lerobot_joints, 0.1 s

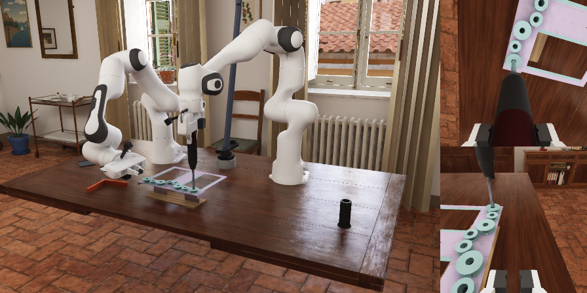R joints -12 34 22 120 84 65 30, 589 -101 138, 0 98 -22, 100 0 0, 11. L joints 9 -1 18 127 0 54 -52, 529 123 287, 1 0 -100, -98 -20 -1, 37. Camera 1797 916 669, -85 -45 -27, -46 89 -1
{"right_j1.pos": -11.8, "right_j2.pos": 34.2, "right_j3.pos": 22.1, "right_j4.pos": 119.6, "right_j5.pos": 83.8, "right_j6.pos": 65.1, "right_j7.pos": 29.6, "right_grip.pos": 14, "left_j1.pos": 9.3, "left_j2.pos": -1.0, "left_j3.pos": 17.5, "left_j4.pos": 126.8, "left_j5.pos": 0.2, "left_j6.pos": 54.0, "left_j7.pos": -51.5, "left_grip.pos": 47}

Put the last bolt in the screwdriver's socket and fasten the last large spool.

{"right_j1.pos": -11.8, "right_j2.pos": 34.2, "right_j3.pos": 22.1, "right_j4.pos": 119.7, "right_j5.pos": 83.8, "right_j6.pos": 65.1, "right_j7.pos": 29.5, "right_grip.pos": 14, "left_j1.pos": 9.3, "left_j2.pos": -0.7, "left_j3.pos": 17.5, "left_j4.pos": 127.0, "left_j5.pos": 0.0, "left_j6.pos": 53.5, "left_j7.pos": -51.4, "left_grip.pos": 34}
